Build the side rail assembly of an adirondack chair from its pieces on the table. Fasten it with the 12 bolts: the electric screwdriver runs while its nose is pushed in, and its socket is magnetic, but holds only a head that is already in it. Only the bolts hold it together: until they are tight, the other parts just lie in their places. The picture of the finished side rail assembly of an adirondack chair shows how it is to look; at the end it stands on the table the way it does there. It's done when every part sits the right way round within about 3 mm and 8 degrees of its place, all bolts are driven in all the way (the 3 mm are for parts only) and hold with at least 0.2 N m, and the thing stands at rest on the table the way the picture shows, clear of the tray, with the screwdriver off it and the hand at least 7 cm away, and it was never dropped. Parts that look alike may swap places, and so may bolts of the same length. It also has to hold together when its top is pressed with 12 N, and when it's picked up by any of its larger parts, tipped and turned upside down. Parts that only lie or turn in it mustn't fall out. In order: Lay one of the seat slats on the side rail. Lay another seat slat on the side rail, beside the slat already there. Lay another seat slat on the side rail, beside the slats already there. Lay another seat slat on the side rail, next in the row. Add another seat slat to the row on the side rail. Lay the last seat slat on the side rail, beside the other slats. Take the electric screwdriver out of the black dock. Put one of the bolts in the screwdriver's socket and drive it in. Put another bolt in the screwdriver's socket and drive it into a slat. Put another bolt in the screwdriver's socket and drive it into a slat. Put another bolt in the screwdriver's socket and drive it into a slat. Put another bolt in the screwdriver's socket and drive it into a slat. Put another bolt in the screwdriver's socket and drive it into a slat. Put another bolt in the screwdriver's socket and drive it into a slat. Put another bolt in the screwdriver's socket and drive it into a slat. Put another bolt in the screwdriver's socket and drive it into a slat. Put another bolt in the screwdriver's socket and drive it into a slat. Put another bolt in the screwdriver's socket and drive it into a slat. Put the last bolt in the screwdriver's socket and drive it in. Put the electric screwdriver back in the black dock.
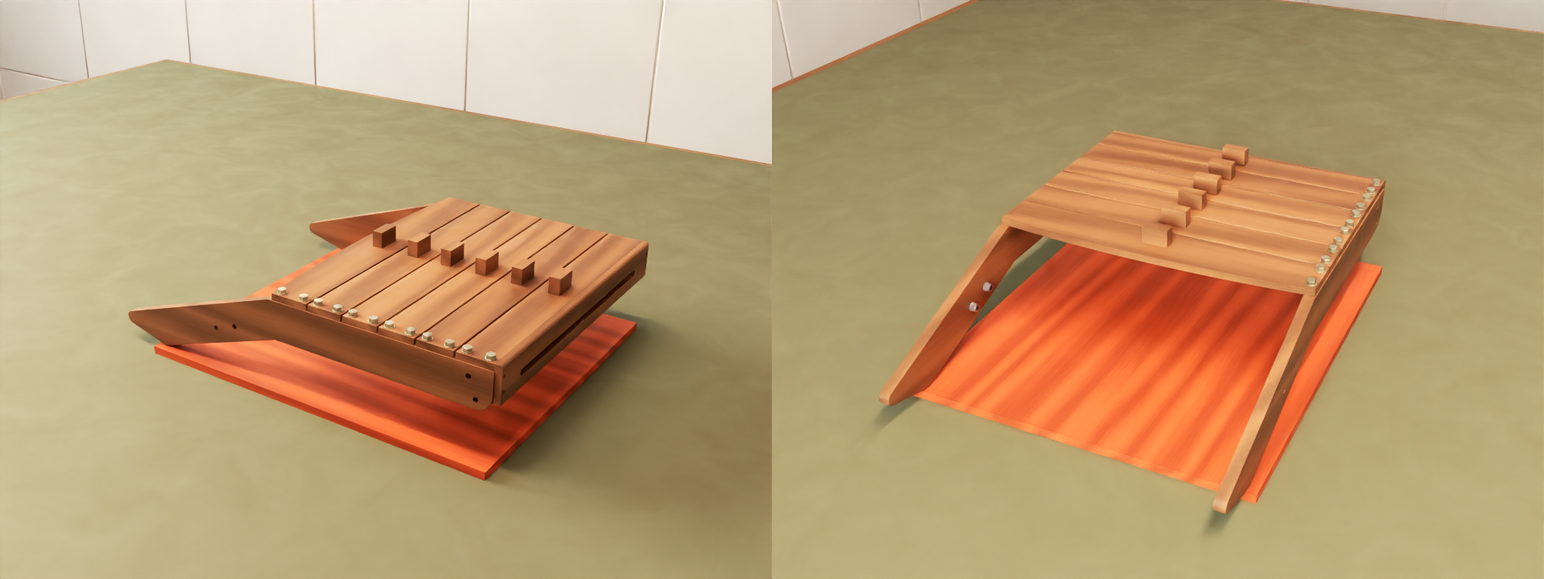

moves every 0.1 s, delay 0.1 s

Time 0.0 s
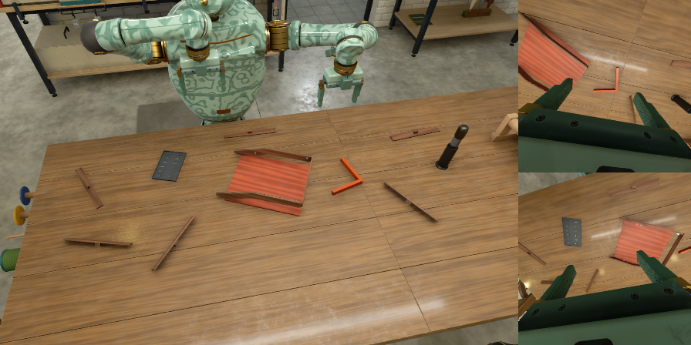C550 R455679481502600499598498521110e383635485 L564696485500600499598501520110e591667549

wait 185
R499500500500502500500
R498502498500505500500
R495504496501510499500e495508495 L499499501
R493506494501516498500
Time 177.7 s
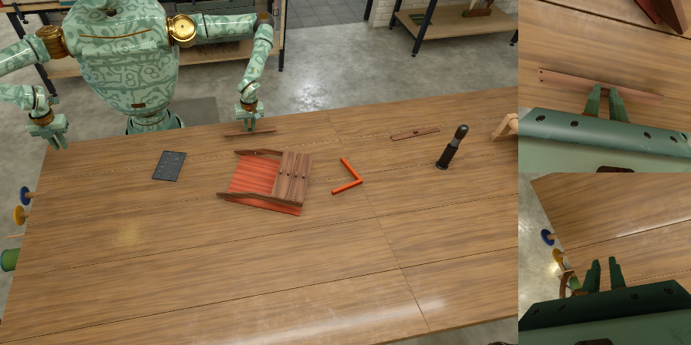C550 R325731468502600498598498519017e257678496 L487763527500600500401500483017e501679592

L499473495501474500500
L498478492501464501500
L498480491500459500500
L499481491500457500500
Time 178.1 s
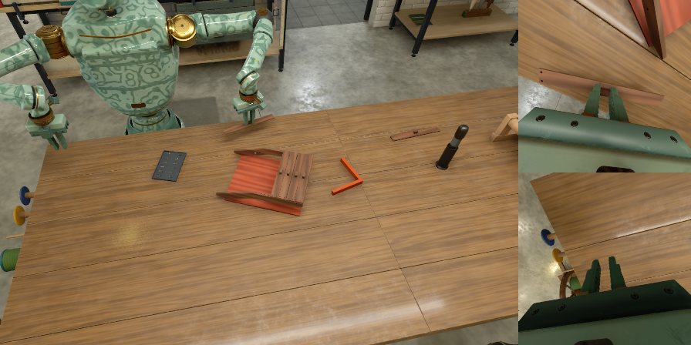C550 R325731468502600498598498519017e257678496 L486750525500600501415500448017e501677592

L499482491500457500500
L499482490500458500500
L498482490500458500500
L498483490500457500500
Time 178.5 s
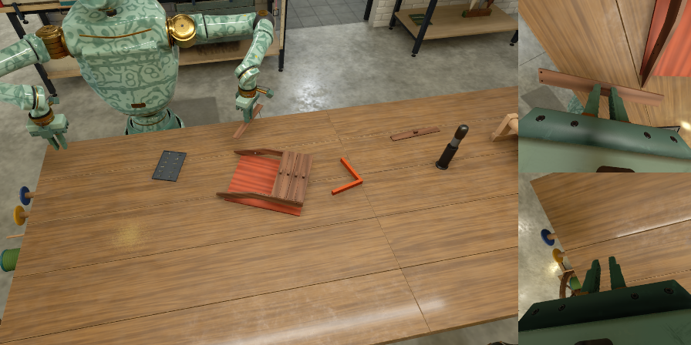C550 R325731468502600498598498519017e257678496 L485742519499600500465500406017e501678590

L498485490500457500500
L498486489500458500500
L498487488500457500500
L497488487500457500500
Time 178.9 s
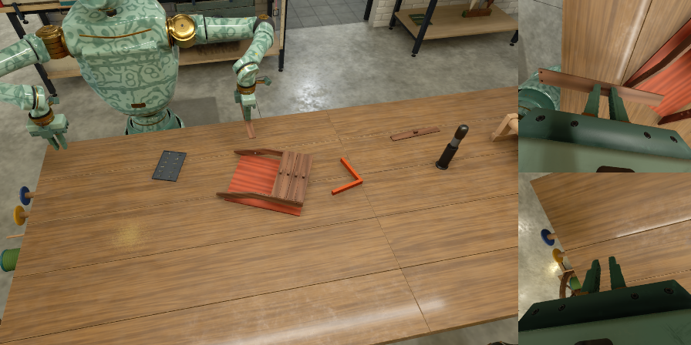C550 R325731468502600498598498519017e257678496 L485735513499600500529500404017e502681585

L497490486500457500500e500505483
L498491485500457500500
L497493485500458500500
L497495484500458500500
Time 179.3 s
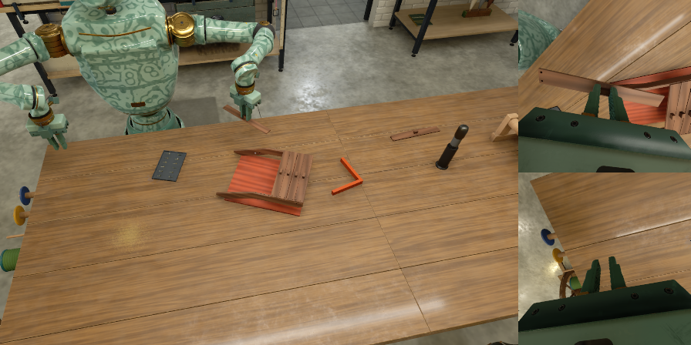C550 R325731468502600498598498519017e257677496 L485730506499600499582500442017e502684578

L498496482500457500500
L497497481500457500500
L497497481500458500500
L496498480499457500500
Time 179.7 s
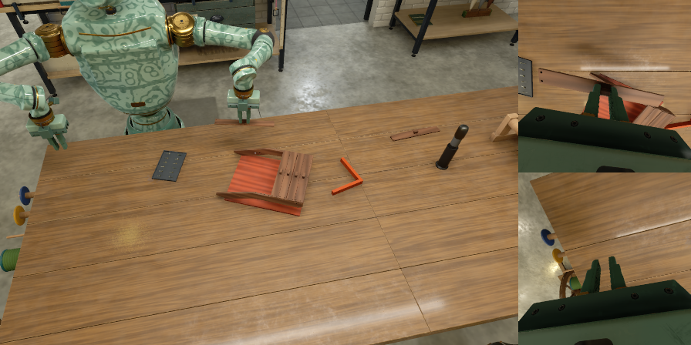C550 R325731468502600498598498519017e257677496 L485729498499600500600501504017e501687569

L496500479499457499500
L497500479500458500500
L497500480500458500500
L497500482499460500500
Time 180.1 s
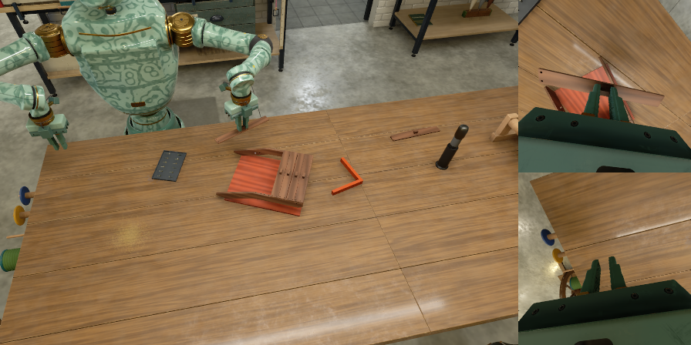C550 R325731468502600498598498519017e257677496 L484729489500600500577501564017e499687559

L497499485499466500500
L497498488500474500500
L498499492500482500500
L499500496499489500500
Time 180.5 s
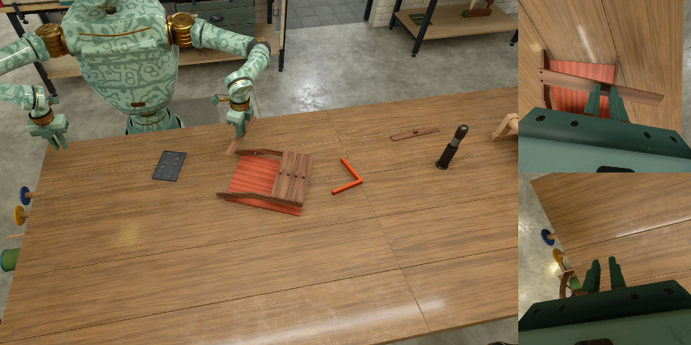C550 R325731468502600498598498519017e257677496 L483729483500600500534500594017e497686553

L500499498499495500500
hold
hold
hold
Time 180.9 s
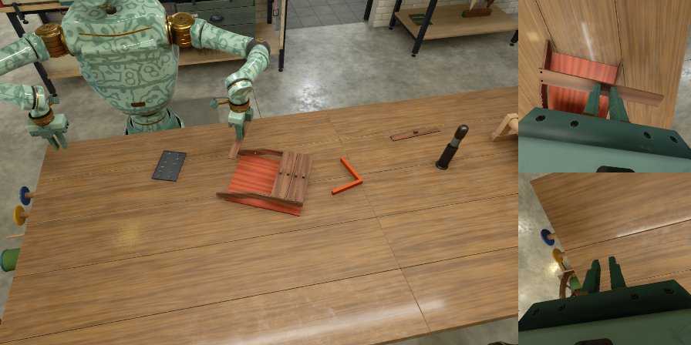C550 R325731468502600498598498519017e257677496 L483729482500600499524501597017e497686552

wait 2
B502502500
L500499501500499500500 B506505500
B509508500
B512511500
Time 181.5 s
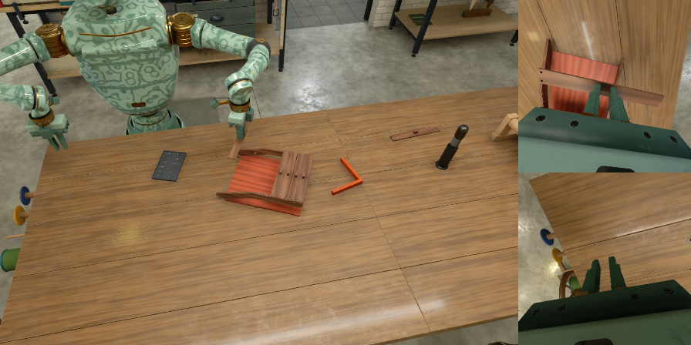C550 R326731467503600498598498519017e258677495 L484728481500600499524501597017e498686551

B516514500
B519516499
B520518499
B521519500
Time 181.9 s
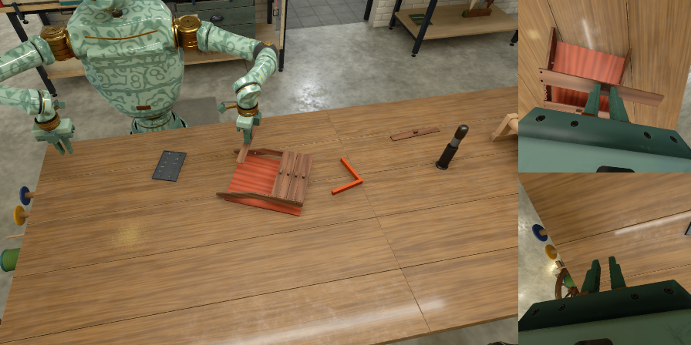C550 R333731461502600498598498519017e265677490 L491729475500600499524501597017e505686545

B522519500
B522520500
B522519500
B521518499
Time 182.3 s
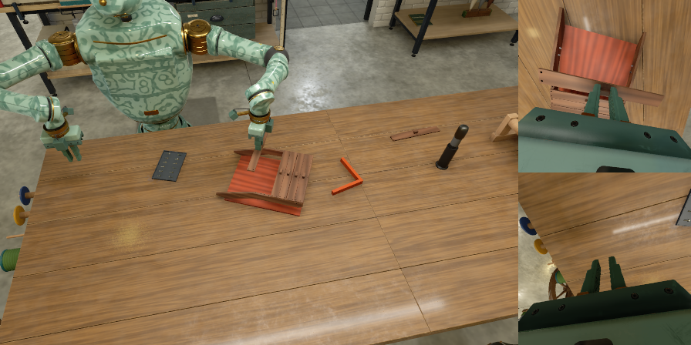C550 R343731453502600498598498519017e275677482 L501729467500600499524501597017e515686537

B519517499
B516514500
B513511500
B510509500
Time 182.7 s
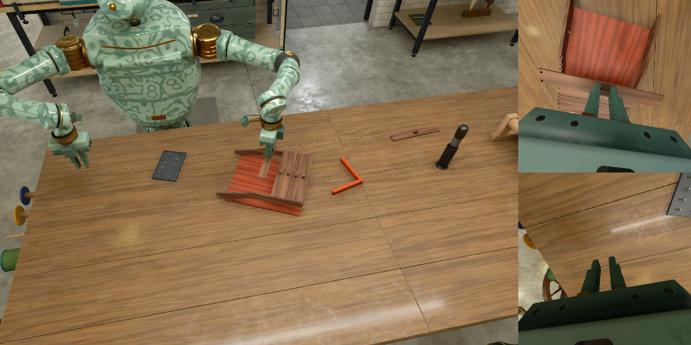C550 R351731446502600498598498519017e284677475 L510729460500600499524501597017e524686530

B507506500
hold
hold
hold
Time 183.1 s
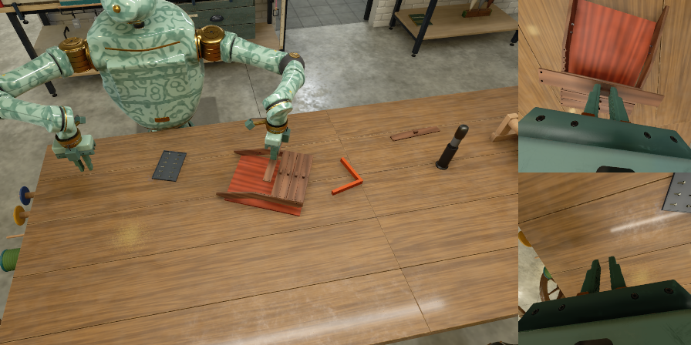C550 R355731443502600498598498519017e287677472 L513729457500600499524501597017e527686527

hold
hold
hold
hold
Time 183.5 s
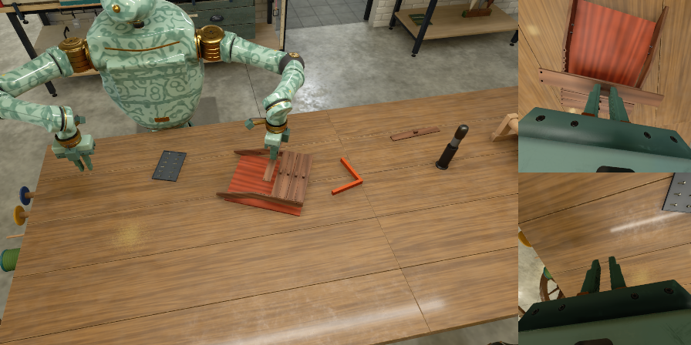C550 R354731443502600498598498519017e287677472 L513729457500600499524501597017e527686527

hold
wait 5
L500506500
L500516500
L500521499500501500500
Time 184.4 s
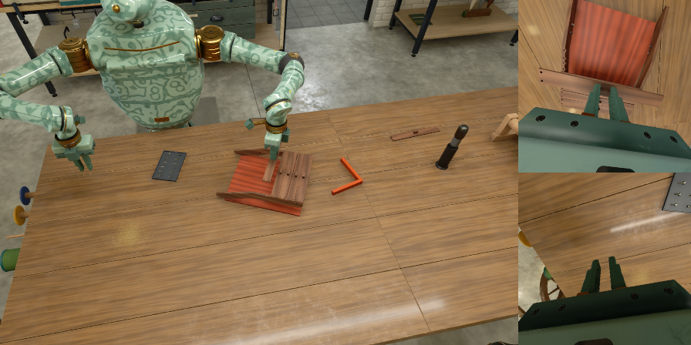C550 R354731444502600498598498519017e287677472 L513730457500600499524501597017e527686527

L500521499
L500515500
hold
hold
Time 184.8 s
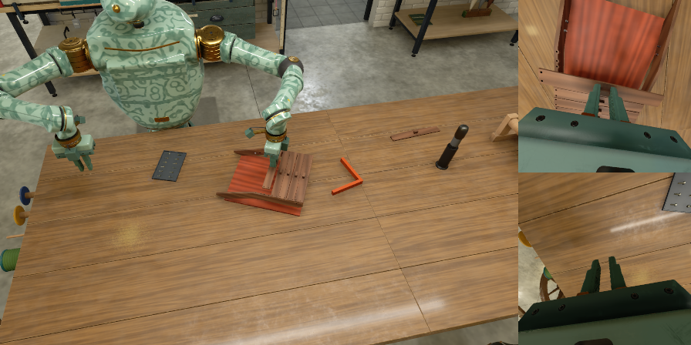C550 R354731443502600498598498519017e287677472 L513738457500600500525500597017e526690528

hold
hold
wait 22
L500503501
L500511501499500501500
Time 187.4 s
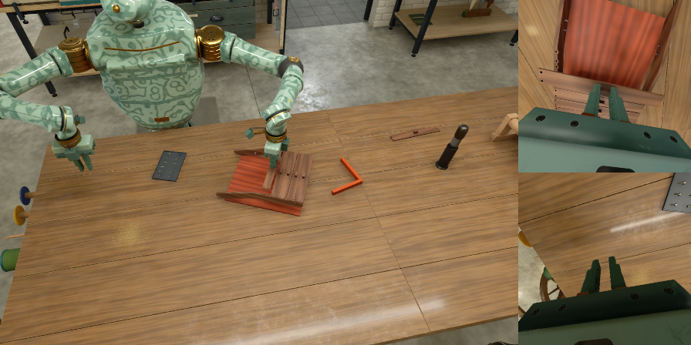C550 R354731443502600498598498519017e287677472 L513739457500600499525501597017e527690528

L500517502
L500518502500500501500
L500513501
L499506500
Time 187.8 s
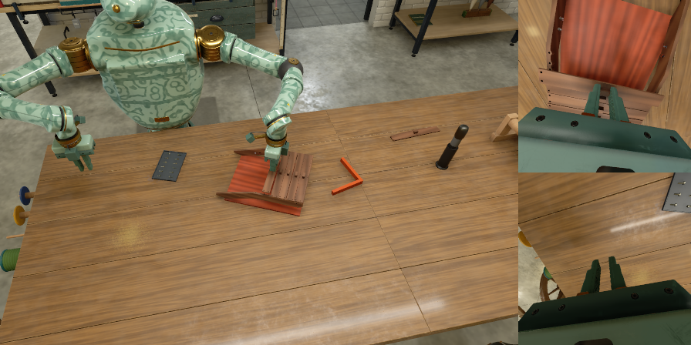C550 R354731443502600498598498519017e287677472 L513745457499600499525501597017e527692529

hold
hold
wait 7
L500501501
L500503500500500499500
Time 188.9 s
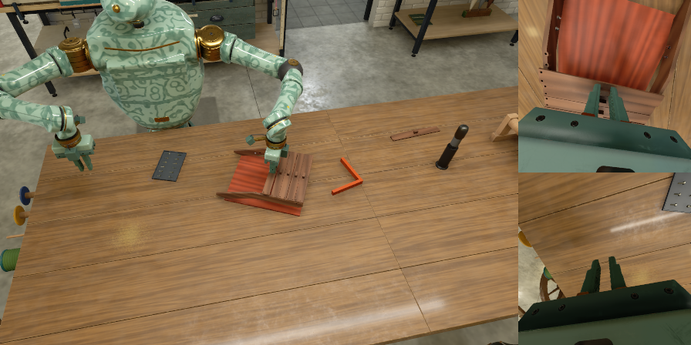C550 R354731443502600498598498519017e287677472 L513747457498600499525501597017e526693529

L500504500499500498500
L500504500
L501503500
L501505500
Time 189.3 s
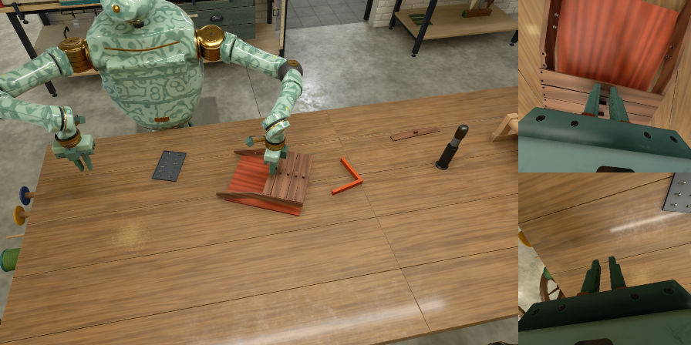C550 R354731443502600498598498519017e287677472 L513748457500600499525501597017e526694529

L500500500500500500500
hold
hold
hold
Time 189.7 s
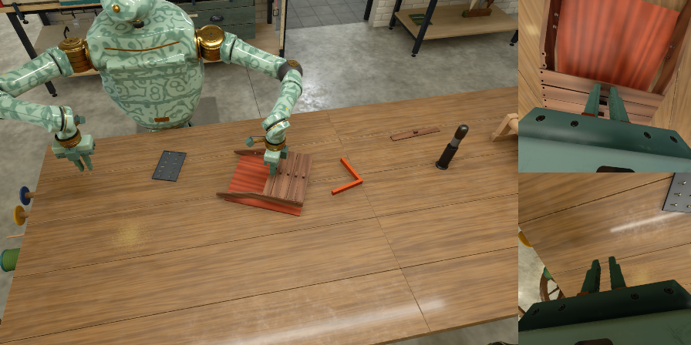C550 R354731443502600498598498519017e287677472 L513748457500600499525501597017e526694529

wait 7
L500499501
hold
L501499501
hold
hold
hold
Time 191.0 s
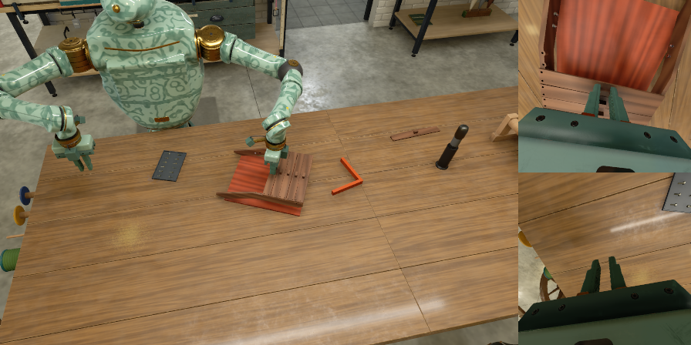C550 R354731443502600498598498519017e287677472 L513748457500600499525501597017e526694529

hold
hold
hold
hold
hold
hold
L499499501
L498499501
L499499501
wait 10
L499499500
L499500500
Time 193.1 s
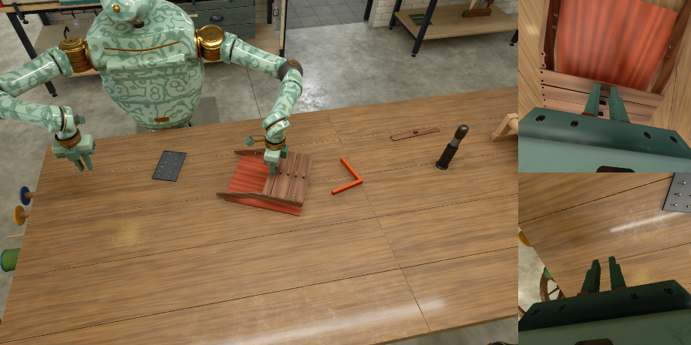C550 R354731443502600498598498519017e287677472 L513748457500600499525501597017e526694529

L500501501
L501502501
L501503500
L500499500
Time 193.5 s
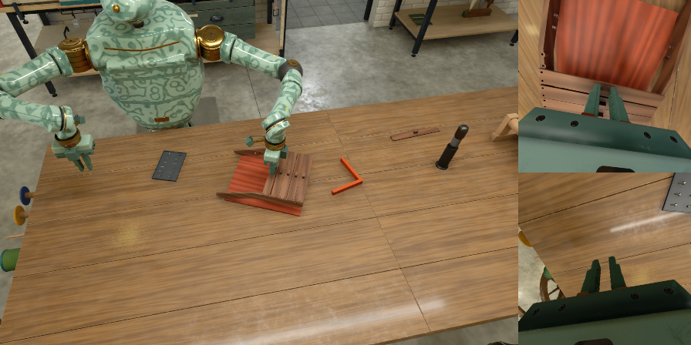C550 R354731444502600498598498519017e287677472 L513748457500600499525501597017e526694529

hold
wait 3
L500500501
hold
hold
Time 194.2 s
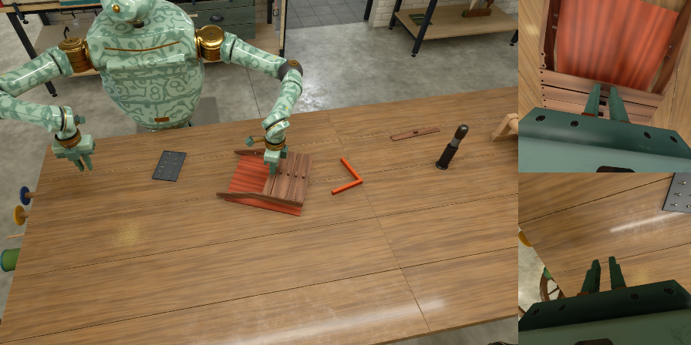C550 R354731443502600498598498519017e287677472 L513748457500600499525501597017e526694529

hold
hold
hold
hold
hold
hold
L501500500
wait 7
L500500501499500500514
L500500501499500500511
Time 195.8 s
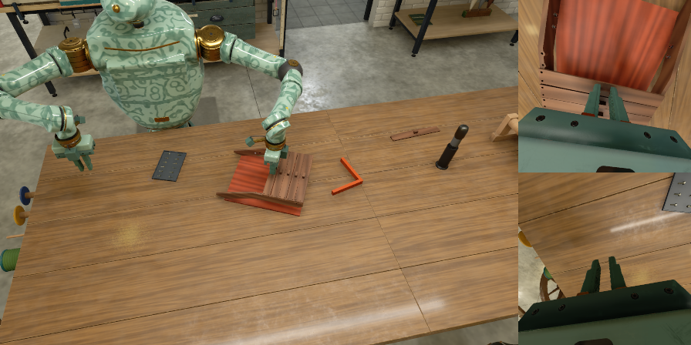C550 R354731444502600498598498519017e287677472 L513748457500600499525501597017e526694529

hold
hold
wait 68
L500498500
L500491500
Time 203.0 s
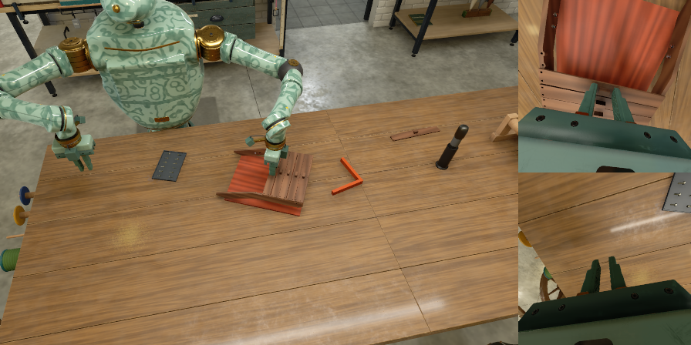C550 R354731443502600498598498519017e287677472 L513749458500600498525502597028e527694529

L499481501
L494472504
L487468508
L475476514
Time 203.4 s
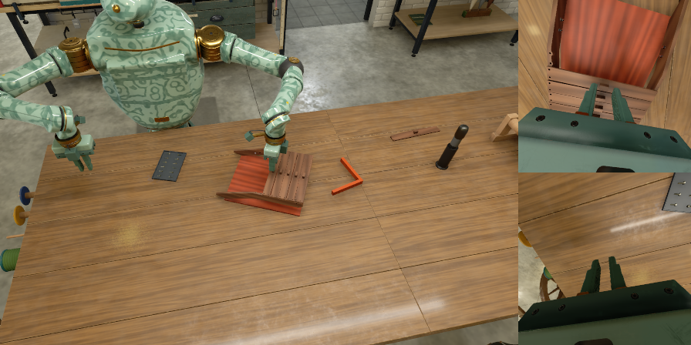C550 R354731443502600498598498519017e287677472 L512741458500600498525502597028e527691530

L465487519501500500500
L461492522
L460492524
L462492523
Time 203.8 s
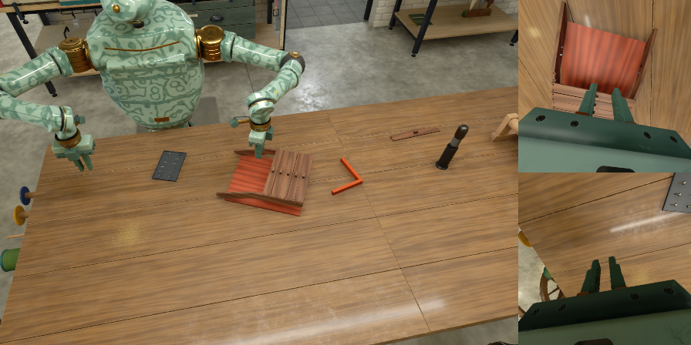C550 R354731443502600498598498519017e287677472 L499734466501600498525502597028e528687531

L466493520501500501500
L474496515
L483498509
L491500504
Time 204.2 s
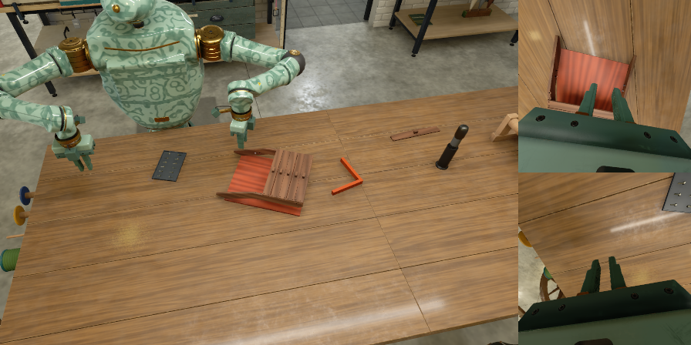C550 R354731444502600498598498519017e287677472 L485731474501600498525501597028e528685530

hold
hold
L500499501
hold
B500501500
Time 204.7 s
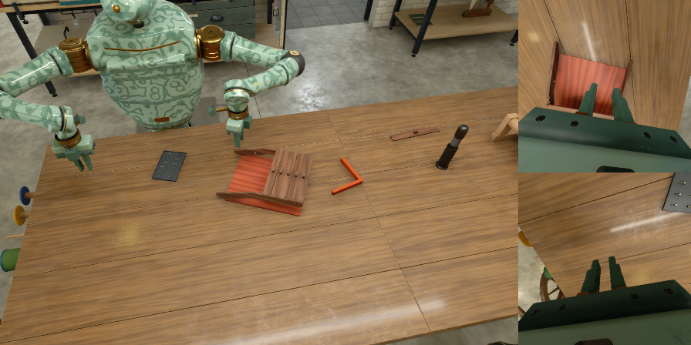C550 R354731443502600498598498519017e287677472 L482731475500600499525501597028e528685530

B499504500
B498509500
B496514500
B495519500
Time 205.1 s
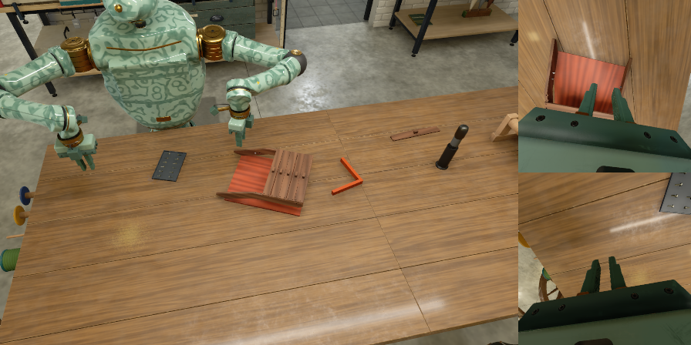C550 R357731445503600498598498519017e289677473 L485731476500600499525501597028e530685530

B494524500
B493528500
B492533500
B491537500
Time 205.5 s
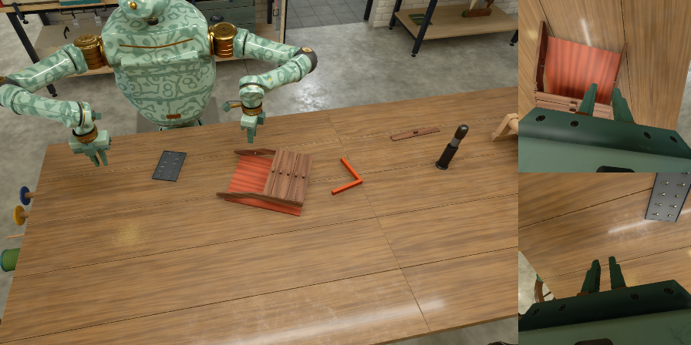C550 R366731449503600498598498519017e298677478 L494731480500600499525501597028e539685535

B490541500
B489544500
B488547500
B487550500
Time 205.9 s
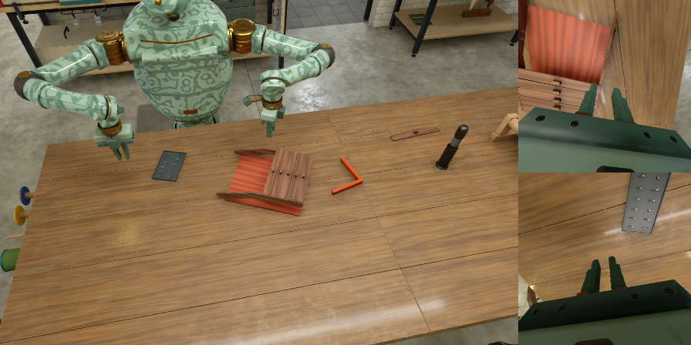C550 R385731457502600498598498519017e315677485 L513731489500600499525501597028e556685542

B487552500
B486554500
B486555500
B486555499
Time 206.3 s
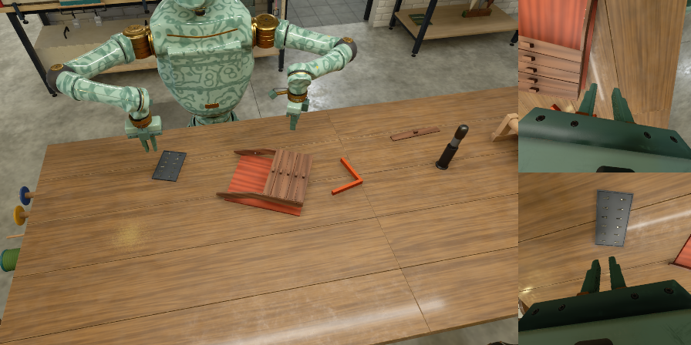C550 R407731467502600498598498519017e337677495 L535731499500600499525501597028e578685552

B486555500
B486555500
B487554500
B487553500
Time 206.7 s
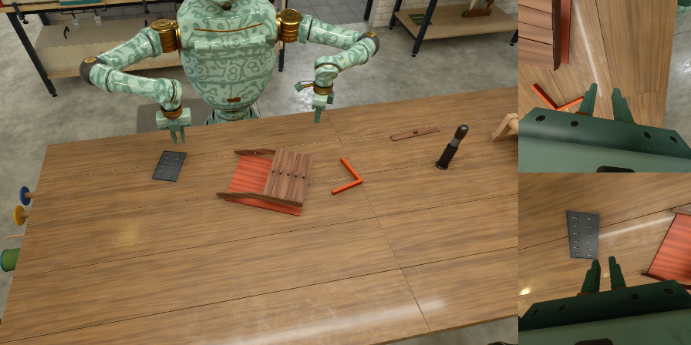C550 R428731476502600498598498519017e360677505 L555731508500600499525501597028e601685562

B487552500
B488549500
B488546500
B489543500
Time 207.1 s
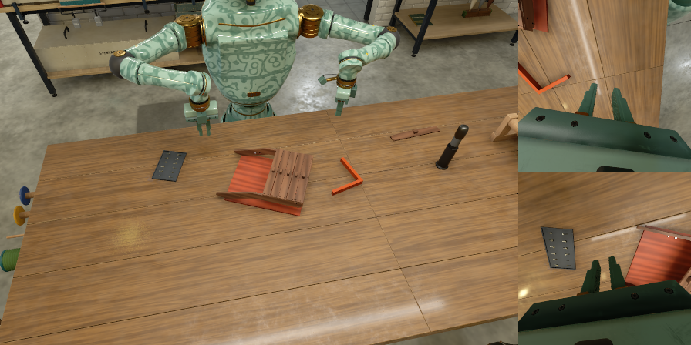C550 R452731487502600498598498519017e382677515 L580731518500600499525501597028e623685572

B490539500
B491535500
B492532500
B493527500
